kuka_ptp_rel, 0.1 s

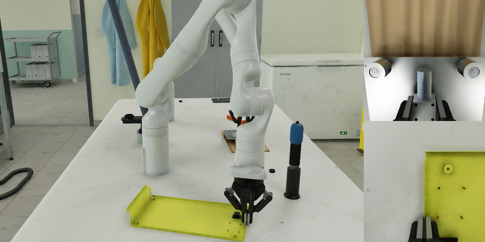R joints -35 43 27 108 -32 36 -22, 325 -684 786, 0 0 -100, -97 24 0, 0. L joints 30 43 -20 96 20 44 26, 415 -3 824, 0 0 -100, -100 -7 0, 24. Camera 166 -1569 1303, -1 96 -28, 100 1 -1

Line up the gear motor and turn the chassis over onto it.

R: GRIP(0.0)
L: PTP_REL {A1 -0.17, A2 -0.25, A3 -0.23, A4 0.39, A5 0.16, A6 -0.07, A7 0.51}
L: GRIP(0.5)
